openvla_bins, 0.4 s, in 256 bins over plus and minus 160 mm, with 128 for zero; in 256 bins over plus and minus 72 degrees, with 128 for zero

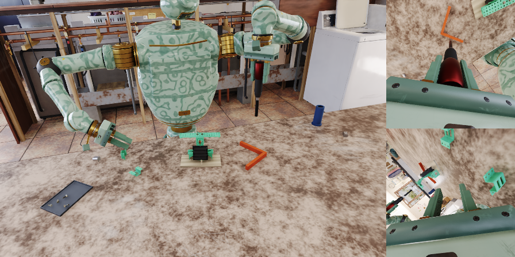R -269 62 1025, 86 44 26, -48 55 68, 35. L 241 -184 916, 6 87 49, -77 -27 57, 35. Base. Camera 1392, -5 -87 -49

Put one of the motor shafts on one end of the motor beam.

67 134 139 179 166 153 81 191 116 149 127 113 119 2 128 128 128
